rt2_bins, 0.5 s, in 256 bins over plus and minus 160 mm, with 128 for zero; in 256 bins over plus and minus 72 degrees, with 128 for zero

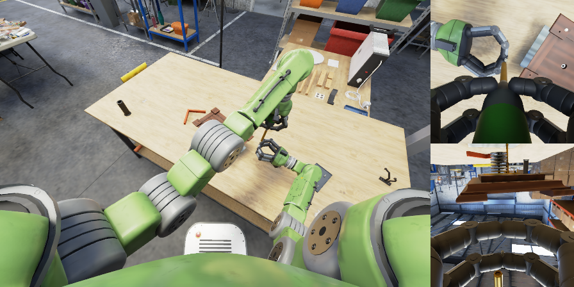R 506 -209 154, 57 82 -1, -82 57 0, 0, tips 18 -6 130, 18 5 130, -18 7 130, -18 -6 130. L 507 -220 304, 0 -2 -100, 34 94 -2, 9, tips 19 13 129, 18 -12 130, -18 -9 129, -18 11 129. Base. Camera 104 -2 787, 54 1 -84, 1 -100 0

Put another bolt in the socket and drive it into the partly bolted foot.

0 128 128 128 128 128 128 255 128 128 128 128 128 128 128 128 128 128 128 128 127 129 126 128 128 140 255 128 128 128 128 128 128 128 128 128 128 128 128 128 128 128
